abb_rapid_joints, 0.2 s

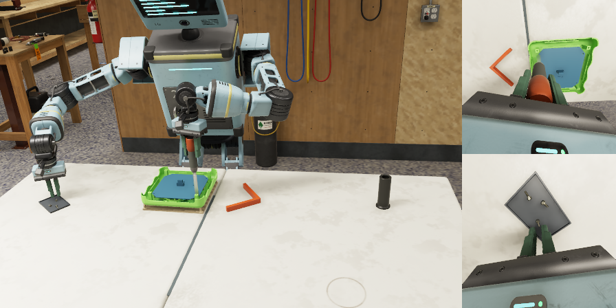R joints 58 70 -53 89 -106 76 -9, 441 -506 32, 0 0 -100, 40 -91 0, 12. L joints 98 21 -74 102 79 -103 58, 456 56 214, 1 0 -100, -34 -94 0, 34. Torso joints 446. Base. Camera 1838 442 868, -89 -16 -42, -15 99 -7
T_ROB_R: MoveAbsJ [58.5,69.7,-52.6,88.6,-106.4,76.0,-8.8], vmax, fine, tool0;
T_ROB_R: g_MoveTo 11.8;
T_ROB_L: MoveAbsJ [98.4,21.0,-73.7,102.3,79.3,-103.4,58.4], vmax, fine, tool0;
T_ROB_L: g_MoveTo 34.5;
Set_torso [446.2];
Set_base [0.0,0.0,0.0];

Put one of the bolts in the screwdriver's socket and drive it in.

T_ROB_R: MoveAbsJ [58.7,70.0,-52.4,89.0,-106.3,76.2,-8.7], vmax, fine, tool0;
T_ROB_L: MoveAbsJ [101.5,21.2,-75.5,102.5,81.7,-102.5,59.2], vmax, fine, tool0;
T_ROB_L: g_MoveTo 0.4;
Set_torso [444.2];
Set_base [0.1,0.0,0.0];
